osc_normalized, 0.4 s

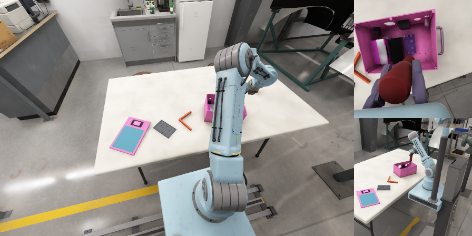R 530 -410 1029, 44 -10 -89, -29 -96 -3, 34. Base. Camera 14 165 1568, 61 -16 -78, -25 -97 0

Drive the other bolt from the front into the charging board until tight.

[0.009, 0.003, -0.200, -0.003, -0.003, -0.003, 1.00, 0.000, 0.000, 0.000]
